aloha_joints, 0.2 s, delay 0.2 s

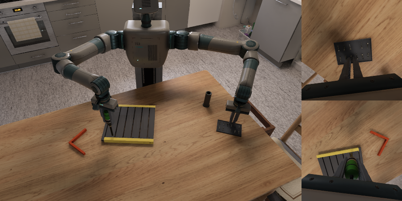R joints 101 33 -91 88 -81 94 -104, 661 -182 177, 0 0 -100, -34 -94 0, 37. L joints 102 74 -112 98 -89 78 8, 536 549 25, 0 0 -100, -24 -97 0, 9. Torso joints 579. Base. Camera 1431 92 1114, -70 -4 -71, -4 100 -2
[1.777, 1.297, -1.962, 1.703, -1.546, 1.369, 0.147, 0.07, 1.761, 0.568, -1.595, 1.536, -1.412, 1.649, -1.819, 0.29, 0.579, 0.000, 0.000, 0.000]

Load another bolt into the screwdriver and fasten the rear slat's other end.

[1.777, 1.297, -1.962, 1.703, -1.546, 1.368, 0.147, 0.08, 1.753, 0.569, -1.597, 1.541, -1.420, 1.640, -1.817, 0.21, 0.579, 0.000, 0.000, 0.000]
